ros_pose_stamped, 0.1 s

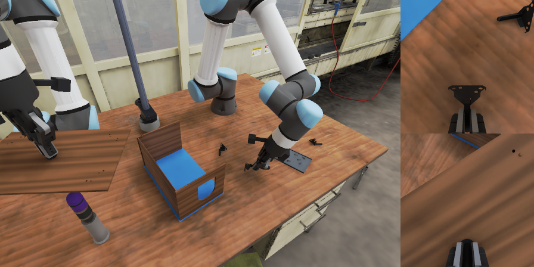R 441 -310 1121, 0 -1 -100, 86 51 0, 9. L 516 256 811, -27 -25 -93, -68 73 0, 5. Camera 861 -183 1394, -67 38 -64, 50 87 -2
right_pose: {position: {x: 0.4408, y: -0.3103, z: 1.1211}, orientation: {x: 0.493, y: 0.870, z: -0.002, w: 0.003}}
right_gripper: {position: 0.0092}
left_pose: {position: {x: 0.5159, y: 0.2555, z: 0.8106}, orientation: {x: 0.361, y: -0.913, z: 0.069, w: 0.176}}
left_gripper: {position: 0.0050}

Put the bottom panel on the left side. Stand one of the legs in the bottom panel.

right_pose: {position: {x: 0.4319, y: -0.2595, z: 1.1271}, orientation: {x: 0.564, y: 0.826, z: -0.001, w: -0.003}}
right_gripper: {position: 0.0000}
left_pose: {position: {x: 0.5159, y: 0.2555, z: 0.8106}, orientation: {x: 0.361, y: -0.913, z: 0.070, w: 0.176}}
left_gripper: {position: 0.0000}
